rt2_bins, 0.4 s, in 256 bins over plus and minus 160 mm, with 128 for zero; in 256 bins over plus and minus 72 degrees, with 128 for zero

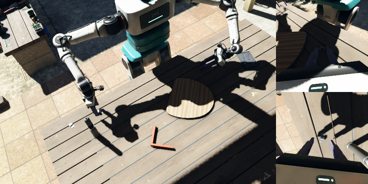R 243 -551 43, 1 0 -100, 92 -39 1, 71. L 358 220 45, -49 -57 -67, -76 65 1, 36. Base. Camera 1113 -584 1287, -54 21 -81, 51 85 -12

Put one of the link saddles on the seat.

0 128 128 128 128 128 128 113 129 127 118 127 128 128 254 128 128 128
